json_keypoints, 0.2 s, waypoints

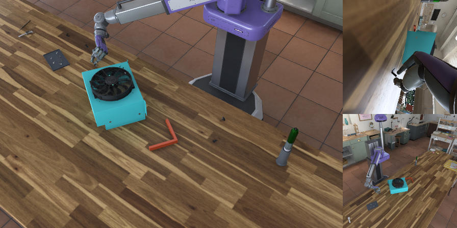R 603 -483 25, 80 -15 -58, 19 98 1, 0, tips 15 35 122, 16 61 122, 6 36 87, -9 32 78, -18 32 70. Base. Camera 1533 699 1344, -51 -37 -77, -59 81 0
{"arm": {"points": [507.1, -465.7, 94.7, 601.5, -493.2, 25.3, 605.3, -473.6, 25.5], "thumb": [14.8, 34.6, 122.2], "index": [16.0, 60.7, 122.0], "middle": [6.5, 36.5, 86.7], "ring": [-8.8, 31.5, 78.2], "little": [-18.2, 31.8, 69.9]}, "base": [0.0, 0.0, 0.000]}

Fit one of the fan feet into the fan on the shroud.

{"arm": {"points": [508.3, -461.0, 93.4, 602.6, -488.7, 23.8, 606.4, -469.0, 24.1], "thumb": [14.9, 34.3, 121.4], "index": [15.7, 61.4, 122.2], "middle": [6.5, 36.5, 86.9], "ring": [-8.8, 31.4, 77.6], "little": [-17.9, 32.1, 70.6]}}
